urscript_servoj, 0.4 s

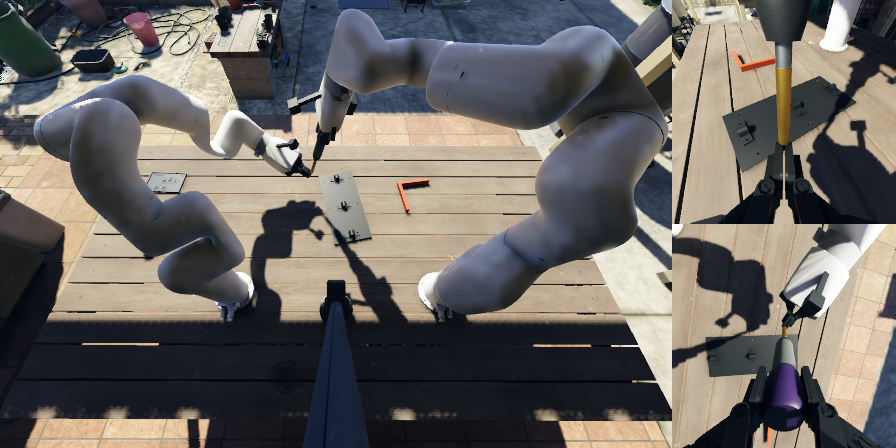R joints 38 -2 3 109 11 59 -67, 439 36 314, 8 27 -96, 97 20 14, 34. L joints -32 28 39 122 47 63 -136, 466 115 112, -29 -82 -50, -94 34 0, 2. Camera -97 0 788, 46 0 -89, 0 -100 0
servoj([0.6635, -0.0320, 0.0457, 1.9098, 0.1850, 1.0248, -1.1615]) # right
rq_move(156) # right
servoj([-0.5551, 0.4849, 0.6770, 2.1377, 0.8138, 1.1071, -2.3702]) # left
rq_move(250) # left

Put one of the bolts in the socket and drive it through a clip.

servoj([0.6645, -0.0365, 0.0468, 1.9159, 0.1791, 1.0149, -1.1563]) # right
rq_move(255) # right
servoj([-0.5571, 0.4809, 0.6796, 2.1423, 0.8172, 1.1020, -2.3789]) # left
rq_move(238) # left
